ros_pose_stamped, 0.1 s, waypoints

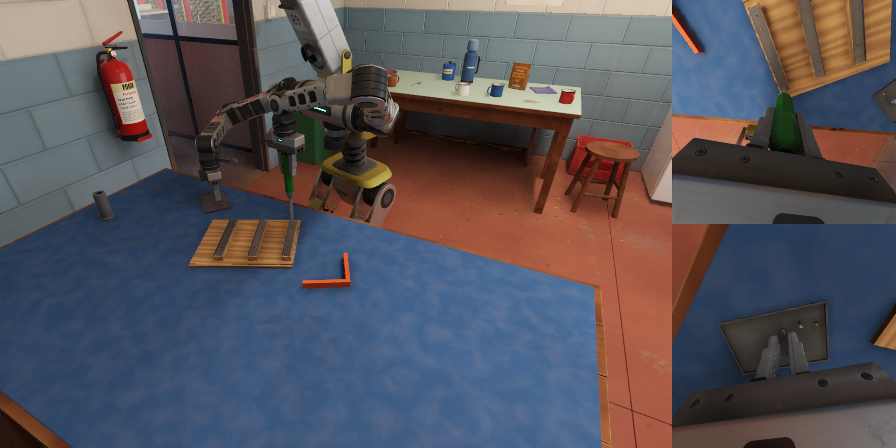R 407 -266 29, 0 1 -100, 33 94 1, 13. L 321 80 221, 1 1 -100, 17 -99 0, 28. Base. Camera 977 959 734, -59 -60 -55, -71 70 -1
right_pose: {position: {x: 0.4071, y: -0.2661, z: 0.0286}, orientation: {x: -0.166, y: -0.986, z: -0.003, w: 0.001}}
right_gripper: {position: 0.0133}
left_pose: {position: {x: 0.3214, y: 0.0799, z: 0.2210}, orientation: {x: -0.996, y: -0.086, z: -0.003, w: 0.002}}
left_gripper: {position: 0.0277}
base: {forward: 0.0000, left: 0.0000, turn_left: 0.000}

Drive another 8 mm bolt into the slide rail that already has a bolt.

right_pose: {position: {x: 0.4092, y: -0.2666, z: 0.0171}, orientation: {x: -0.162, y: -0.987, z: -0.003, w: 0.001}}
left_pose: {position: {x: 0.3206, y: 0.0801, z: 0.2114}, orientation: {x: -0.996, y: -0.086, z: 0.001, w: 0.004}}
left_gripper: {position: 0.0000}
base: {forward: 0.0000, left: -0.0001, turn_left: 0.000}
